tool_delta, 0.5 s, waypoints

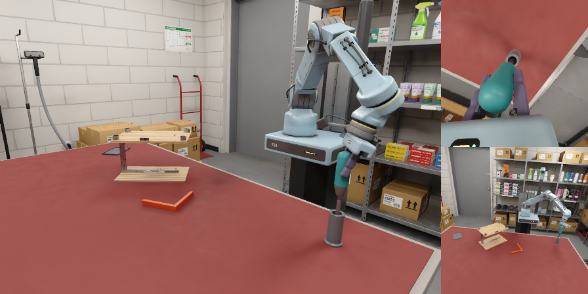R 315 238 701, -35 94 5, 13 0 99, 34. Base. Camera 450, 0 26 97, 100 -1 0

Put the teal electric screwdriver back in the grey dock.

R485501544500500500466
